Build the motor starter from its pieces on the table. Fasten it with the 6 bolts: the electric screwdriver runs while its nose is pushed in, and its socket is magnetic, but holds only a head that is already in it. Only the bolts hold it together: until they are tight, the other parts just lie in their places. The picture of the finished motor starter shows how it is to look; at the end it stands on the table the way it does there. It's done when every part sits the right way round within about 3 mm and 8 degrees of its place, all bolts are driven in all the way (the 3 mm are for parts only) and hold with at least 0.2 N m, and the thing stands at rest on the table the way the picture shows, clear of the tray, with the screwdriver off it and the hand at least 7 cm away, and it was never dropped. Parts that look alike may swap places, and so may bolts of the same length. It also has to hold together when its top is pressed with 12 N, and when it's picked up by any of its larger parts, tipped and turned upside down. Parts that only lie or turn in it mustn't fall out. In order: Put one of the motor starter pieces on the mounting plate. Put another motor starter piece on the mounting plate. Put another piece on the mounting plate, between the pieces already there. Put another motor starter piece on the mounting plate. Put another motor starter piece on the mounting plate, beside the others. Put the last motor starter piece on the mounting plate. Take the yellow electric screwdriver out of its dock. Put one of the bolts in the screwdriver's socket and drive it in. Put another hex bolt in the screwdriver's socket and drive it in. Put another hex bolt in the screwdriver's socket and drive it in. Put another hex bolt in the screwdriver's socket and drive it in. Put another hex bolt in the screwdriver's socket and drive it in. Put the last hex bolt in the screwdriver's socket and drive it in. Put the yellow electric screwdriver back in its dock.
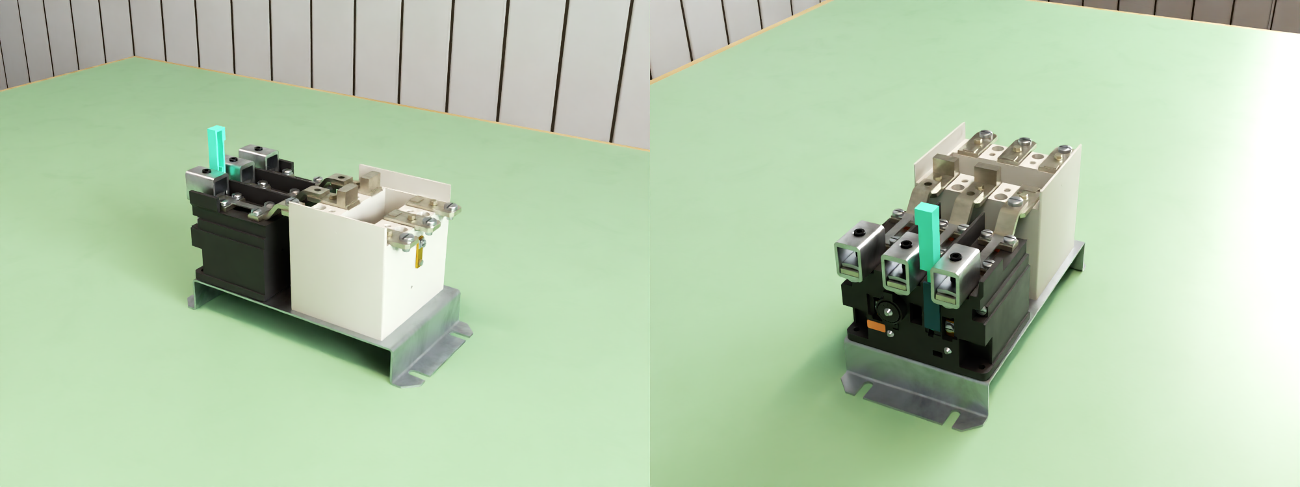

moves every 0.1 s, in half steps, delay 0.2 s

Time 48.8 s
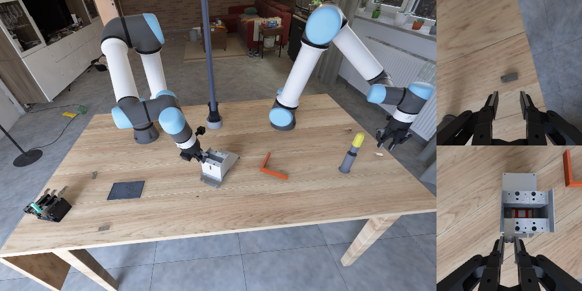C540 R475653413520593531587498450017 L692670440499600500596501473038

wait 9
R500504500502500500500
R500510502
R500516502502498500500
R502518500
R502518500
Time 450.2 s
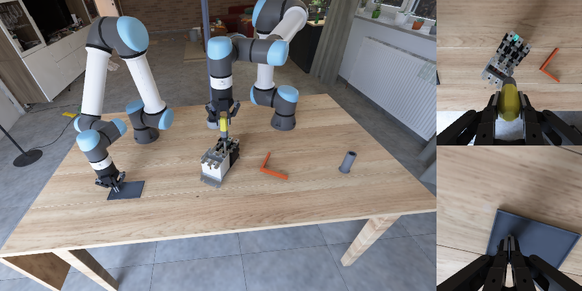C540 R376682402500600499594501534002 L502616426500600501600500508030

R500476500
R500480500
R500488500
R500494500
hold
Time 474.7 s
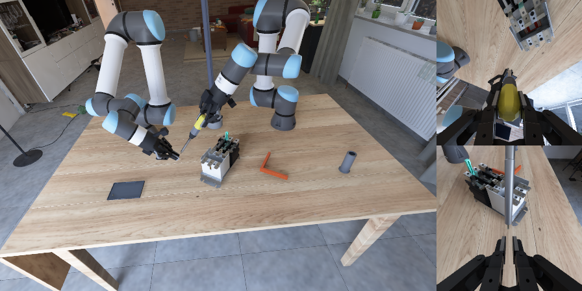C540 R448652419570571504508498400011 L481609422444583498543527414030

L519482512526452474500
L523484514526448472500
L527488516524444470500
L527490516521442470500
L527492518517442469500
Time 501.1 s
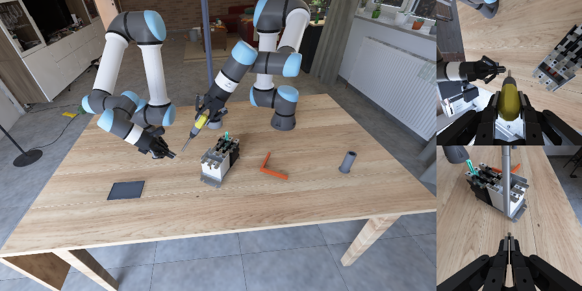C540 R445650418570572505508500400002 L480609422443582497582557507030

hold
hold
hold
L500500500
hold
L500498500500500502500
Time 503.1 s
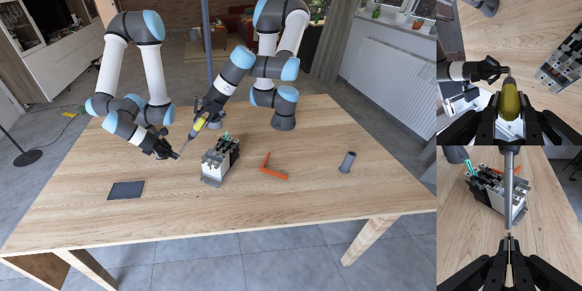C540 R448652419571571504508499400002 L479611422443582496582558507030

L494506498
L494506498
L496504500
L498502500
hold
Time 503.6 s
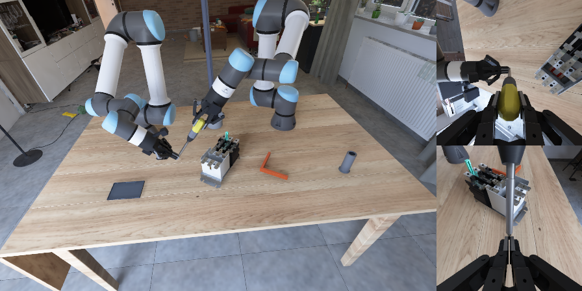C540 R448652419571571504508499400002 L478613421443582496582557507030

hold
R500498500 L500500500
L500500502
L498500502
hold
L498500498
hold
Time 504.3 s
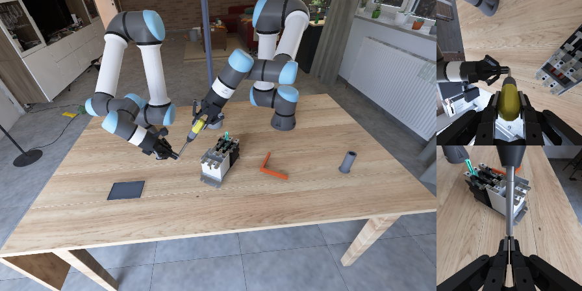C540 R448652419570571504508499400002 L477613421443582496582558507030

L498502500
hold
hold
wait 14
L500500500492512501500
L500500500482524501500
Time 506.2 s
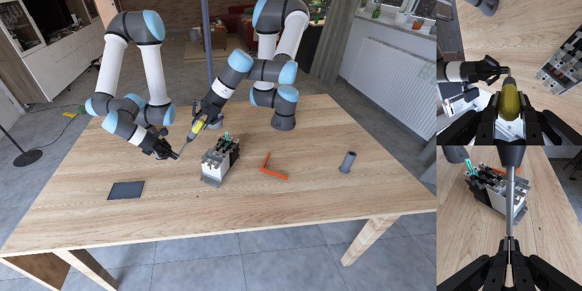C540 R447652419570571504508499400002 L477613421443582496582557507030

L500500500478530500500
L500500500478530500500
L500500500486520499500
hold
hold
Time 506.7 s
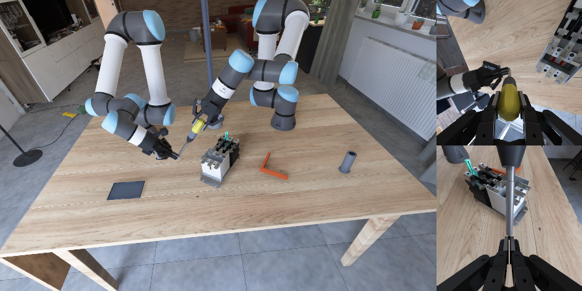C540 R448652419570571504508499400002 L478614421442582496580556480030

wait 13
L500500500496504502500
L500500500488516501500
L500500500482526501500
L500500500478532498500
L500500500480528498500
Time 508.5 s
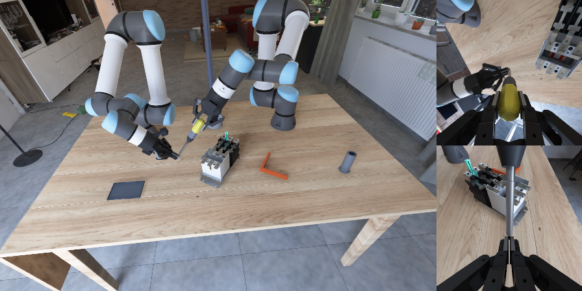C540 R448652419570571504508499400002 L478614421442581496578554469030

L498500500488516499500
hold
L500500500500500502500
hold
hold
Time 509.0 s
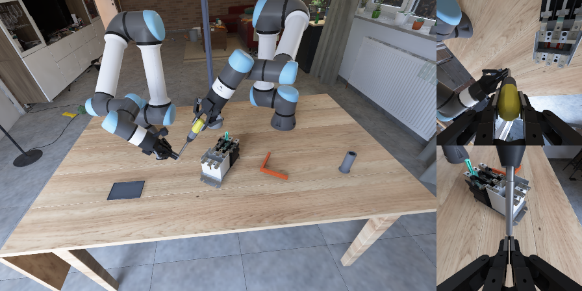C540 R448652419570571504508499400002 L478614421443582497572549451030

hold
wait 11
L498500498498504500500
L498500498490516501500
L500500500482526501500
L500500500478530500500
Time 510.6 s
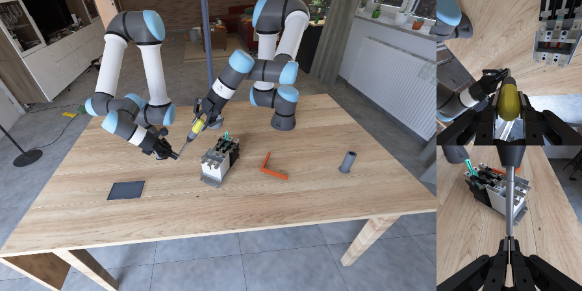C540 R447652419570571504508499400002 L478614421442582497571548448030

L500500500480528500500
L500500500488516499500
hold
hold
hold
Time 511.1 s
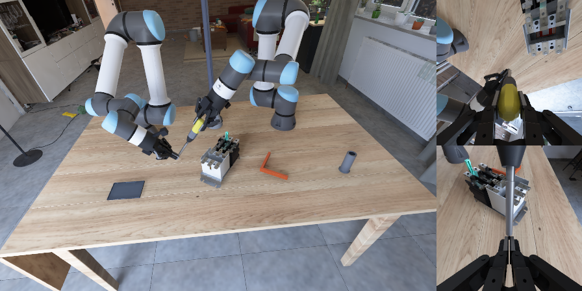C540 R448652419570571504508499400002 L478614421442581497558538428030

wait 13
L498500498492510501500
L498500498484524501500
L500500498478530500500
L500502500478530500500
L500502500484520499500
L500500500494508500500
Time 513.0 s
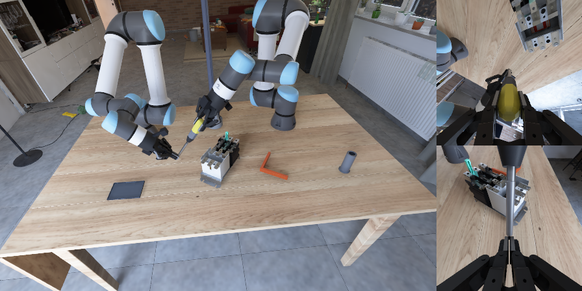C540 R448652419570571504508499400002 L478614421442581497547531417030

hold
hold
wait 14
L500500500496506500500
L500502498488520501500
L500502498480528500500
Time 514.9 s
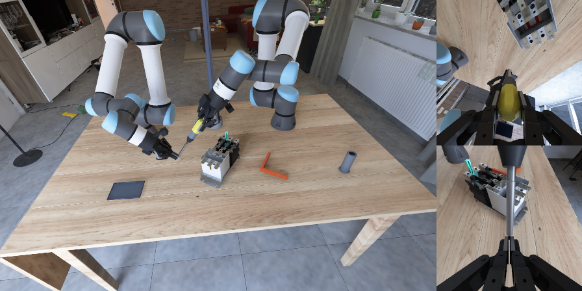C540 R448652419570571504508499400002 L478614421442581497539525411030

L498500500478532500500
L498500502480526498500
hold
L500500500
hold
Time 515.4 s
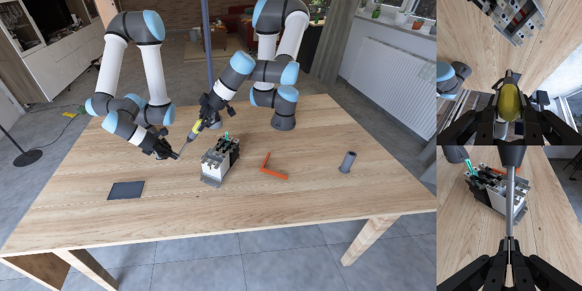C540 R447652419570571504508499400002 L478614421442581498518510402030

hold
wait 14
L498500500498502500500
L498500500492512499500
L500502500484524501500
L500502500478530500500
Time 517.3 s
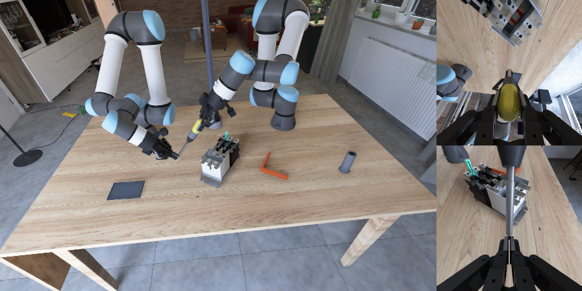C540 R448652419570571504508499400002 L478614421442582498515508401030

L498500498478532500500
L496500498486520499500
L498500500
hold
hold
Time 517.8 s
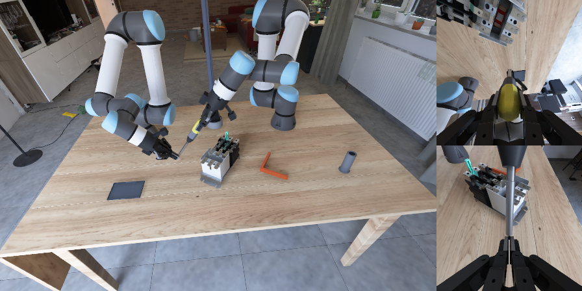C540 R447652419570571504507499400002 L478614420442582498493493400030

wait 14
L498500500498502502500
L498500500492512501500
L498500500484524501500
L498500498478530500500
L498500498478530500500
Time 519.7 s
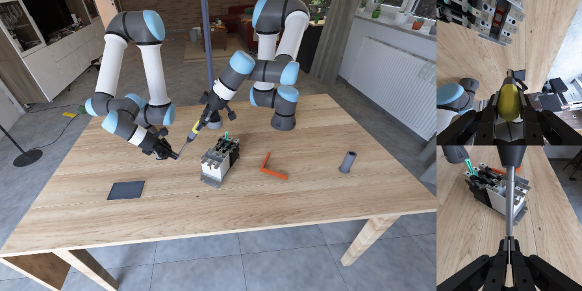C540 R447652419570571504508499400002 L478614420442581498489490401030

L500502498486520499500
hold
hold
hold
L498500500
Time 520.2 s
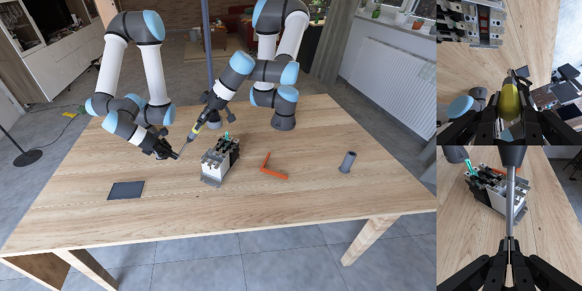C540 R448652419570571504508499400002 L478614420442581498470477408030

hold
hold
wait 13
L500500500498504502500
L500500498490516501500
L498500498482526501500
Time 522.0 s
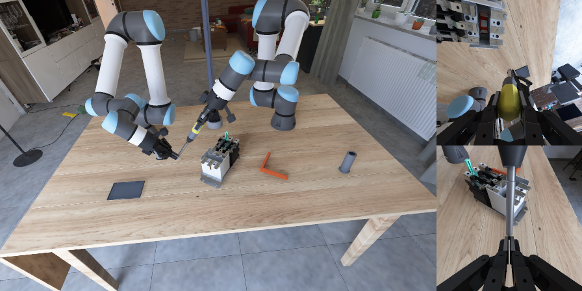C540 R448652419570571504508499400002 L478614420442582498469477408030

L498500500478532498500
L500500500480528498500
L500500500488516501500
hold
hold
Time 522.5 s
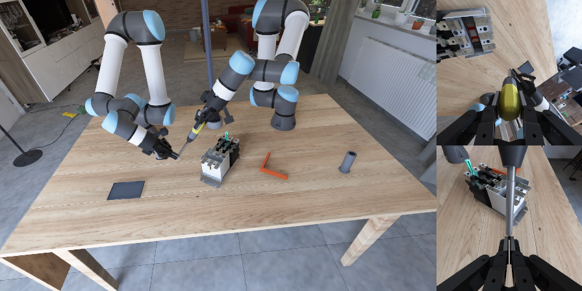C540 R448652419570571504508499400002 L478614420442582499450463422030

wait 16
L500500500496506500500
L500500498486520499500
L500500498480528500500
L498500498478530500500
L498498500482524501500
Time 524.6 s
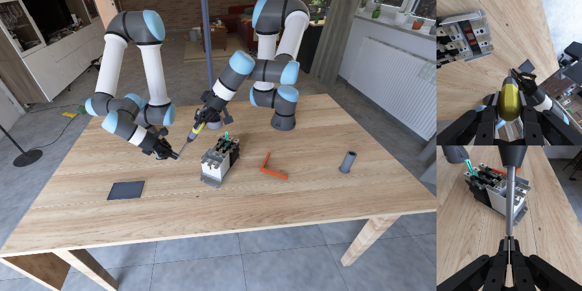C540 R448652419570571504508499400002 L478614420443582499444460428030

hold
hold
L500500500500500500500
hold
hold
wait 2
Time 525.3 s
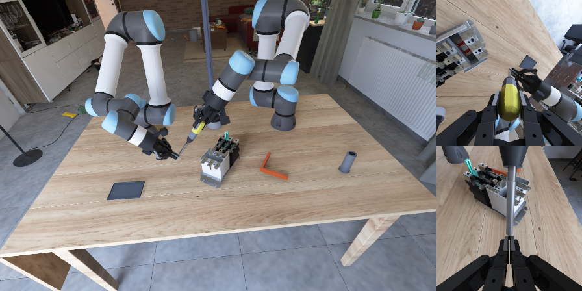C540 R448652419570571504508499400002 L478614420443582499433452443030

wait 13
L498500500492510499500
L498500502484524501500
L498500502480530500500
L498500500478532500500
L498500500486522501500
hold
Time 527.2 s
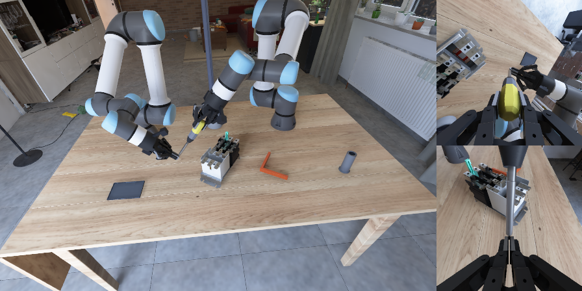C540 R447652419570571504508499400002 L478614420443582499424447462030

L498500500500502500500
hold
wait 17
L500500500
L502496500
L504492500
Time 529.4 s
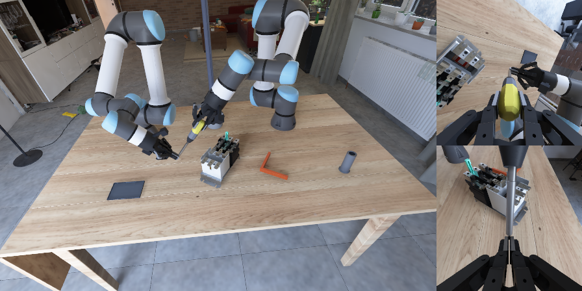C540 R448652419570571504508499400002 L478614420443582499422446470030

L506488500
L508486501
L506490500
hold
hold
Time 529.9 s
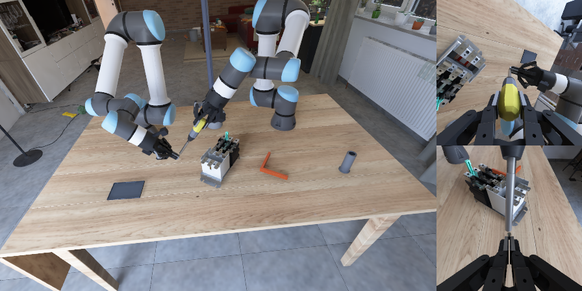C540 R448652419571571504508499400002 L479612420443582499422446470030

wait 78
L498502500
L496506500
L496508500
L496506500
L496504500
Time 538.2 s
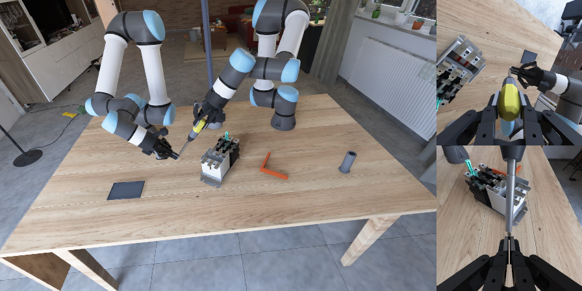C540 R448652419571571504508499400002 L479613420443582499422446470030

L498502498
hold
L500500498
L500500500
hold
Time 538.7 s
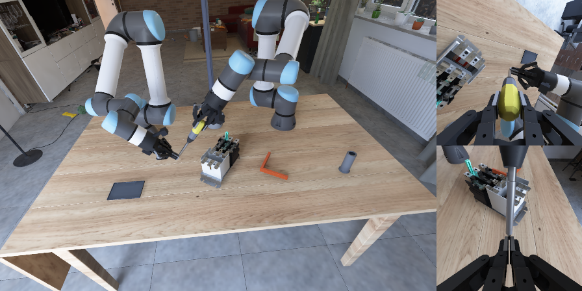C540 R448652419571571504508499400002 L478614419443582499422446470030

L500498502
L498498502
L498498500
L498498498
L500500498
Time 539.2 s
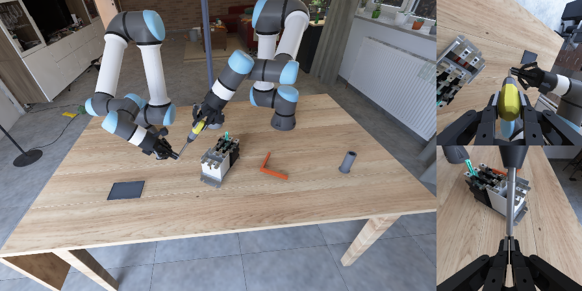C540 R448652419571571504508499400002 L478614420443582499422446469030

hold
hold
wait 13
L498500500504494502500
L498500500514482501500
L498500500520472502500
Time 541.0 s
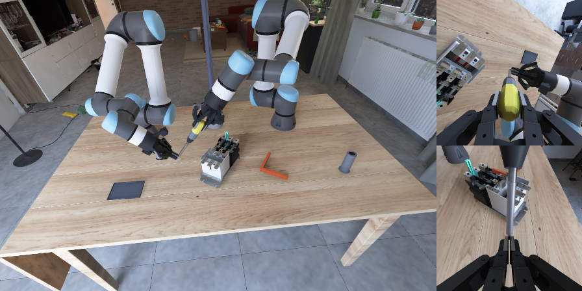C540 R448652419570571504508499400002 L478614419443582499422446470030

L498500502522470502500
L500500502518476501500
L500500500510488501500
hold
L500498500
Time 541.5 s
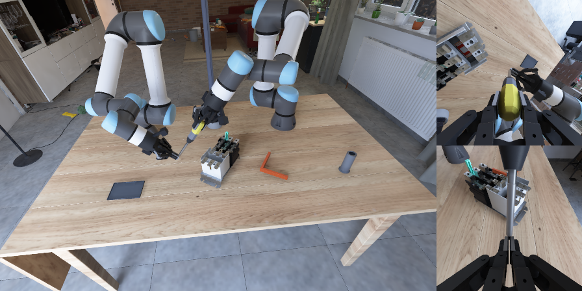C540 R448652419570571504508499400002 L478614419444583499431452445030

hold
hold
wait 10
R500502500500500500514
R500502500500500500505
hold
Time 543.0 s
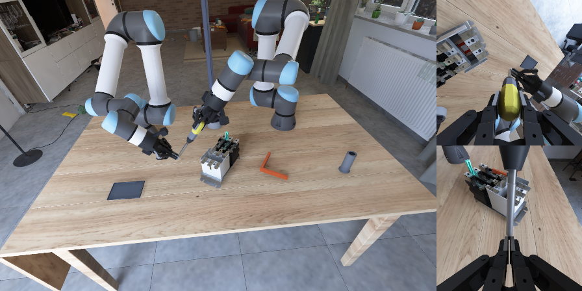C540 R448652419571571504508499400002 L478614419444583500432453444030

hold
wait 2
L502498500
L504494500
L506488500
L508486499
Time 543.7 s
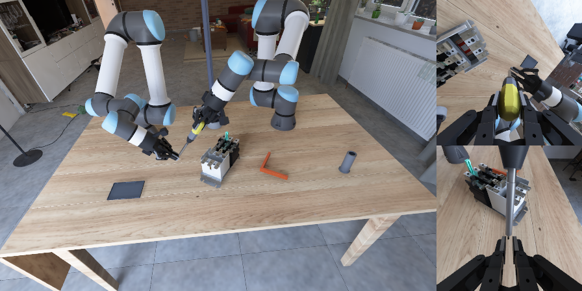C540 R448652419571571504508499400011 L478614419444583500432453444030

L510484499
L510484501
L508486501
L506490500
hold
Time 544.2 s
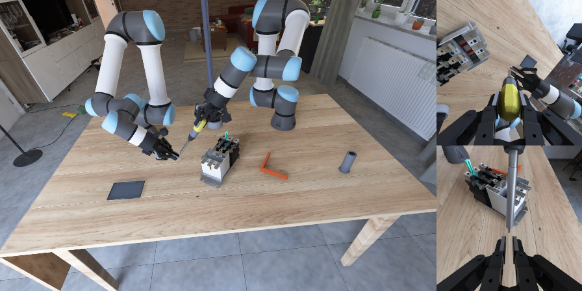C540 R448652419571571504508499400011 L480611419443582500432453444030

hold
hold
hold
hold
hold
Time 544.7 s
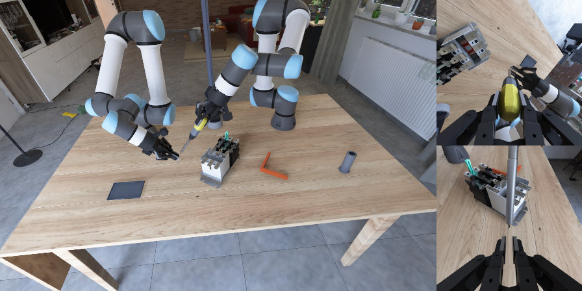C540 R448652419571571504508499400011 L481610419444583500432453444030

hold
hold
hold
hold
hold
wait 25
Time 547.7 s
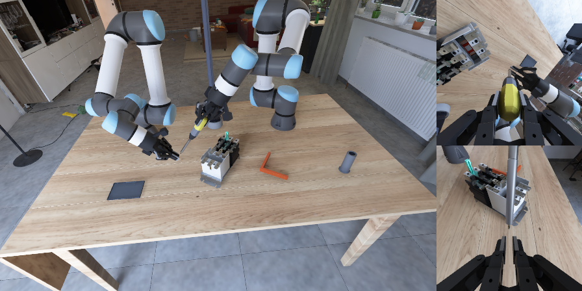C540 R448652419571571504508499400011 L481610419444583500432453444030

hold
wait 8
L500498500500498502500
L500496500502494500500
L502496502508488497500
L502494506517476493500
